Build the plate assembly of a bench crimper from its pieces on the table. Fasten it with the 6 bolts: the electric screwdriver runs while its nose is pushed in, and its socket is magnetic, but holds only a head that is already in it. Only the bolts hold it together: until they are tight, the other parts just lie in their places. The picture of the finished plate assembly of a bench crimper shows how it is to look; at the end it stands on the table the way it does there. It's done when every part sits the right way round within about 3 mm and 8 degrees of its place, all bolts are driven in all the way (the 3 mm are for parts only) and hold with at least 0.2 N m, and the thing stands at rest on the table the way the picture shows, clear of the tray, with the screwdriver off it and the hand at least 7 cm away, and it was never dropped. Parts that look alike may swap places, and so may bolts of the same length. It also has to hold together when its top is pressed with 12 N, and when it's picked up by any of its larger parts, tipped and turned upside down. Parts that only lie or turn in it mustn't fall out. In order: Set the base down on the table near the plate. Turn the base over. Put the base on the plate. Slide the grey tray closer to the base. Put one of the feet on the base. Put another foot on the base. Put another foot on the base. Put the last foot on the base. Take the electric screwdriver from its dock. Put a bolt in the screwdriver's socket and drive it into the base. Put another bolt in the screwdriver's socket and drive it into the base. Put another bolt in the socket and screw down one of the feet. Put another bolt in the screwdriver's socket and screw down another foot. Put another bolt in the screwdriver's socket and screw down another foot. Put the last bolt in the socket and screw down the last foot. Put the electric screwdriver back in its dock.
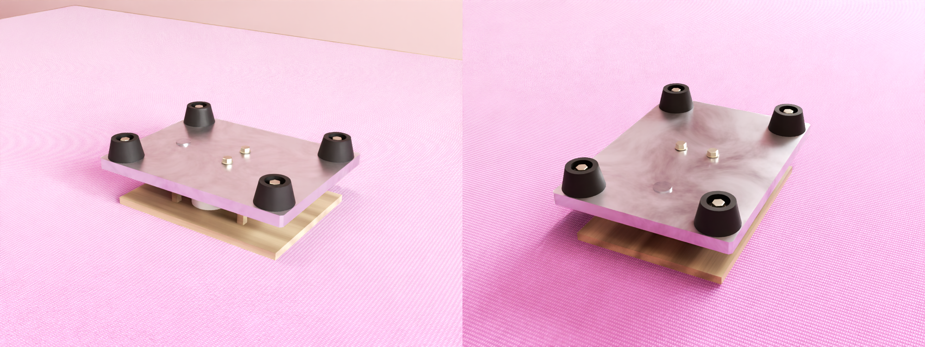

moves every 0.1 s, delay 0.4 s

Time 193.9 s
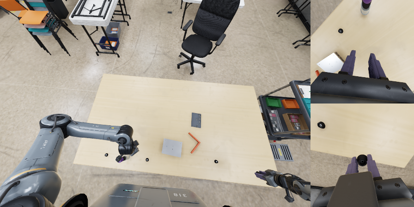C569 R682719203501600500595499532027e643583201 L461701246501600499441502581035e394613268

R454507517500497501500 L473515493500494499500
R455507518500497501500 L473515493500495500500
R457506519500497500500 L474514494501495500500
R457506518500497500500 L473514493501494500500
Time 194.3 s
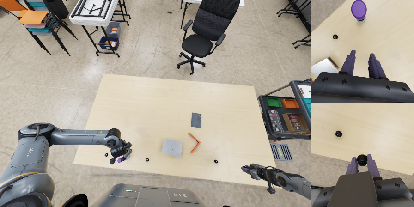C569 R662722211501600500593499536027e644579201 L450708243501600499435501576035e381611258

R456508518500497500500 L472515492500494500500
R456508519500497500500 L473515493500495499500
R456507519500496500500 L473515493500495499500
R456506519500496500500 L474515493500494500500
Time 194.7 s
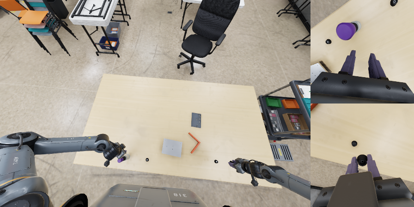C569 R642725219500600500591500541027e644581202 L438715240501600500428501570035e371606247

R455506519500497500500e495518515 L474515493500494500500
R456506518500497500500 L474515493500495500500e494494493
R456507518500497501500 L473515492500495500500
R457508516500497500500 L474515493501494500500
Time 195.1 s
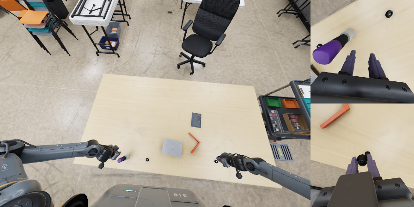C569 R623728227500600501589500546027e642587206 L425722237501600499423501563035e365602240

R456507517500497500500 L473515492500494500500
R455506517500497500500 L472515493500495500500
R456506519500497500500 L473515494500495500500
R456507519500497500500 L473515492500494500500
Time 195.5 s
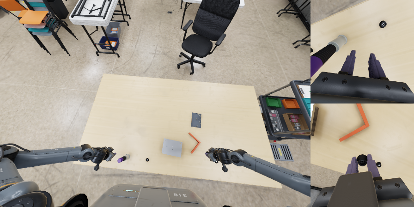C569 R603731235500600500587500550027e639595212 L414728234501600500418501557035e362599236

R456507519500497500500e478525523 L473516493500494500500
R455507518500497500500 L474515493500495500500
R456507518500496500500 L476513495501495500500
R462506514 L480511495500496500500
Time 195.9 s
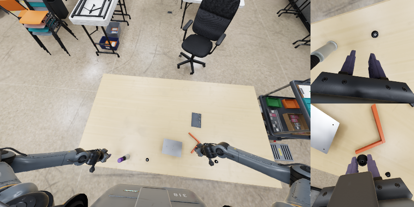C569 R583734242500600501584500554027e633606219 L402735230501600500413501549035e361599232

R471504511500498500500 L485508496500497500500
R482503507 L493504498
R493501503 L497501498
hold
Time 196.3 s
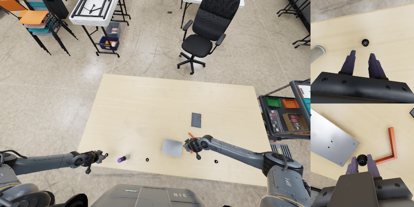C569 R564737250499600501582500558027e623617229 L391742227501600500409501542035e361601230

hold
hold
hold
hold
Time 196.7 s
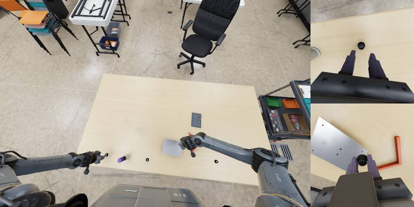C569 R557738253500600500581500559027e617622232 L387744226502600500409501540035e362601229

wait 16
R500509499
R500523498e490509503
R500528497 L500500500
R499523499
R500517500
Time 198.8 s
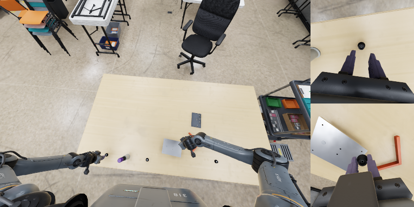C569 R557739253499600501581500559027e617622232 L388744226501600500409501540035e361601230

R500513500500500500517
R500508500
R500503500
hold
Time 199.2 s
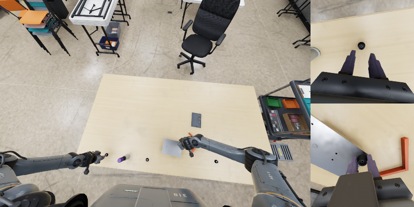C569 R557749252500600500581500559027e612626233 L388743226501600500409501540035e361601229

hold
hold
hold
hold
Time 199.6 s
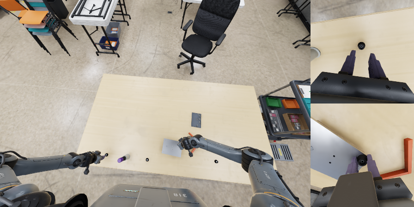C569 R557752252500600500581500559027e610628233 L388743226501600500409501540035e361601229

hold
hold
hold
hold
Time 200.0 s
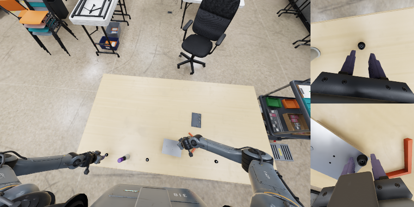C569 R557752252500600500581500559044e610628233 L388743226501600500409501540035e361601230

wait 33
R500495500 L500500500500500500512
R500482500
R506473498 L500500500
R519475492500502500500 L500499500
R531483485500504500500e526478488
R539492481499505500500
R542498480500505500500
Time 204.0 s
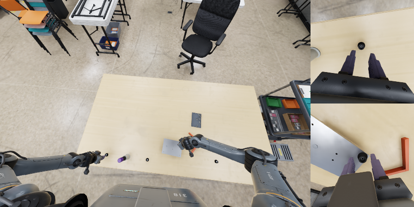C569 R557747252499600501581500559044e612627232 L388743226501600500409501540035e361601229

R542500478500505500500
R543500477500506500500 L500499499
R544500480500506500500
R545500480500505500500
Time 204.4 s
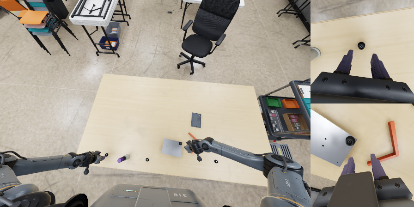C569 R571741246500600500584500554044e623618227 L387743227502600500409501540047e361601229

R544500481500505500500
R543500481500506500500
R543501480500506500500e509485490
R543502479500505500500 L500500499
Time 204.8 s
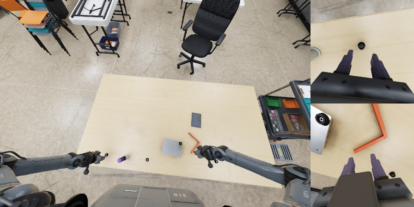C569 R591741236500600500588500547044e632609218 L388743226502600500409501540047e361601229

R543501479500505500500
R543501479500506500500 L500499500
R543501481500506500500
R540501482500505500500
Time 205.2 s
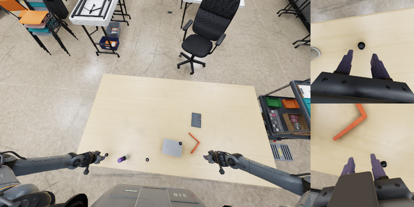C569 R610741227500600500592500539044e636602212 L388743226502600500409501540047e361601229

R531501486500503500500
R520501490500502500500 L500499500
R509501496
hold
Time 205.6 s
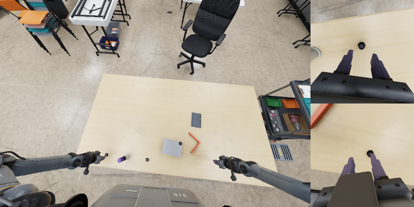C569 R629741219500600500595500531044e639598208 L388743226501600500409501540047e361600229

hold
hold
hold
hold
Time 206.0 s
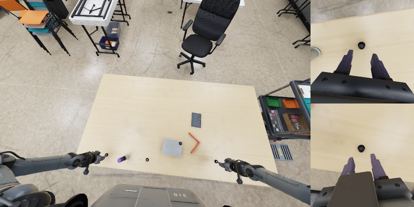C569 R637742215500600500596500529044e639597206 L388742226501600500409501540047e361600229

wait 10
L501509500e505508506
L504521500
L505530502
L502535501
L500531501
L500523500
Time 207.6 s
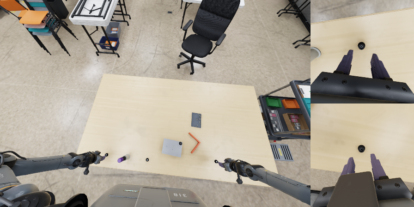C569 R636742215500600500596500529044e639597206 L388744226501600500409501540047e362601230

L500516500
L500512500
L499508499
hold
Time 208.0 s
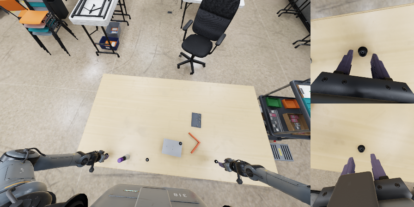C569 R637741215500600500596500529044e639597206 L389758227502600500409501540047e369614232

hold
L500500501500499500460
L501500500500500500460
L501500500500500500460
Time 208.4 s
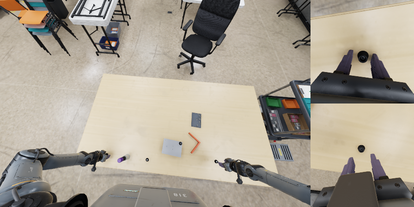C569 R637741215500600500596500529044e639597206 L389764226502600500409501540047e373619232

hold
L500500500500500500460
hold
hold
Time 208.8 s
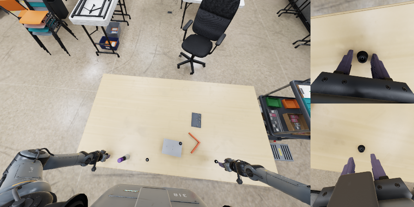C569 R637742215500600500596500529044e639597206 L389764227502600500408501540047e373619232

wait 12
R500500500500500500504
L499491500
R499500500 L499476499e486479503
L497463500
L498456501
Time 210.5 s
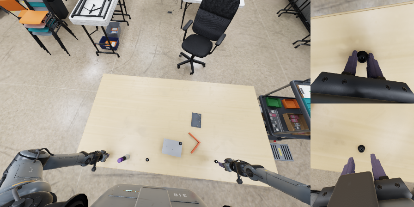C569 R637742215500600500596500529044e639597206 L389764227502600500408501540027e373619232

R499500499 L499458501
R499500499500501499500 L500466500
L501479501
R501500500500500500500 L500492500
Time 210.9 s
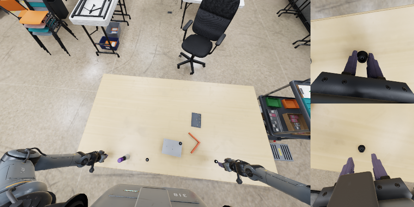C569 R636742216500600500596500529048e639597206 L388755226501600501408501540027e368611232

hold
hold
hold
hold
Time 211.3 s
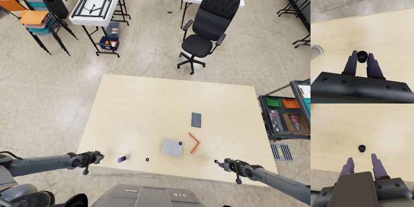C569 R636742215500600500596500528048e639597206 L388740227501600500408501540027e360598229

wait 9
R499504500
R499515499
R498526499
R498534499
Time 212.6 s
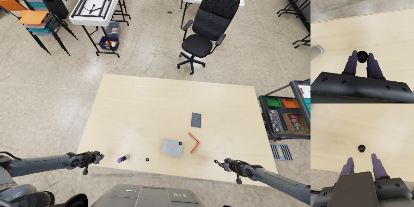C569 R636742215500600500596500528048e639597206 L388739227502600500408501540027e360598229

R499535499e481534508
R499527500
R500518502
R501514499
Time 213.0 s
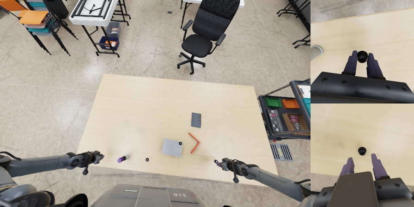C569 R636750215500600500596500528048e636603207 L388739227501600500408501540027e360598229

R500510499
R500505500
hold
hold
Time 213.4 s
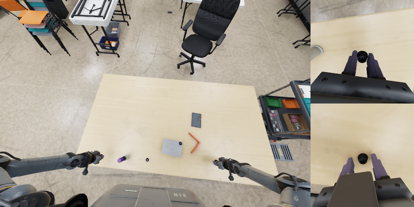C569 R636761215500600500596500528048e629615209 L388739227502600500408501540027e360597229

R500500499500500500460
R500500499500500500460
R500500500500500500460
hold
hold
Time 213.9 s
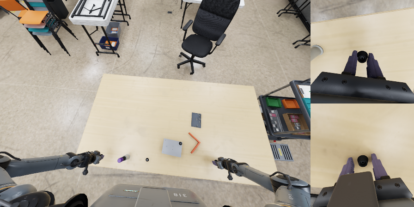C569 R636763215500600500596500528048e627618210 L388739227502600500408501540027e360597229

R500500500500500500462
R499500500
hold
hold
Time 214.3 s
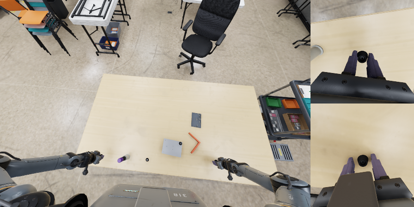C569 R636763215500600500596500528038e627618209 L388739227502600500408501540027e360597229

hold
hold
hold
hold
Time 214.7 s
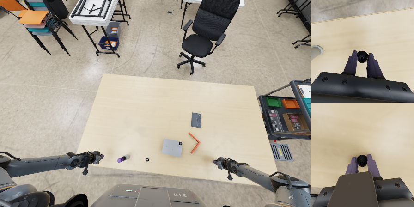C569 R636763215500600500596500528028e627618209 L388739227502600500408501540027e360597229

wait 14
R500491500 L503500504500501500500
R500476500 L507500510500502500500
R498463501 L512500517500503500500
R491456502500499500500 L515499521499504500500
R478461504500497501500 L516498523499505501500e506504514
R465471505500496501500 L517498525500505501500
R456482507500495500500 L517499526500505500500
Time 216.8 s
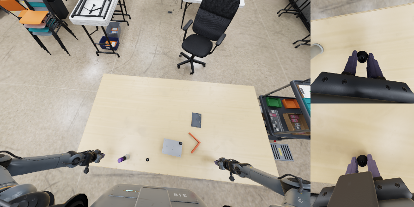C569 R635756215501600500596499528028e631613209 L390739230501600501409501542027e360598230

R452492508500494500500 L517500526500505500500
R451498508500494500500e496509509 L517500527500505500500
R450499509500494500500 L517500528500505500500
R449498510500494501500 L516499528500505500500
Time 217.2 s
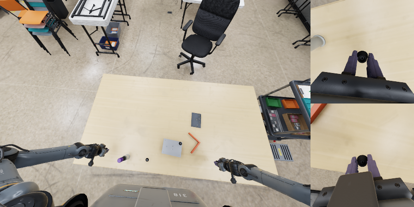C569 R624741216500600500595500532028e639598206 L397739240501600500413501549027e362600235

R450498509500494501500 L516499525500505500500
R451498508500494500500 L517499524500505500500e511505517
R452499508500494500500 L517500525500506500500
R452499509500494500500 L517500527500505500500
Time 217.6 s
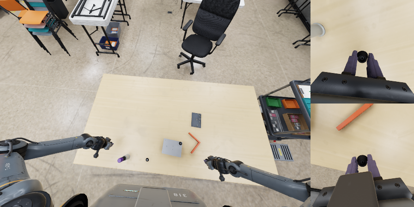C569 R602739220500600500591499541028e637600209 L405739253501600500417501555027e366603241

R452499508500494500500e483522515 L518500526500505500500
R452498508500494500500 L516500525500505500500
R452497509500495500500 L515500524500505500500
R458498507499495500500 L513499520500504500500
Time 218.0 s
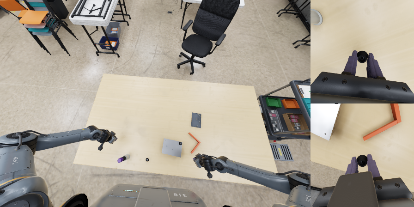C569 R581738224500600500587500549028e633608213 L412738264501600500422501562027e371605248

R467499504499496500500 L509499514
R480499502500498500500 L506500507500501500500
hold
R500500500 L501500500
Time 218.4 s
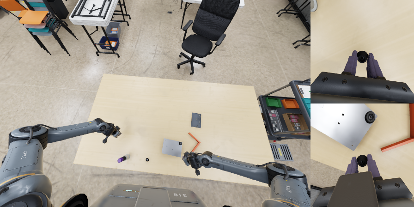C569 R559738227500600500583500556028e625619219 L419739275501600500426501568027e377608254

hold
hold
hold
R500500500
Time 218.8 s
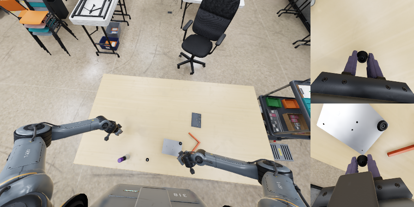C569 R552737228500600500581500559028e620624221 L421738277501600500427501569027e379609256

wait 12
R500509500e496504504
R499523500
R499529500
R500527499
R501521499
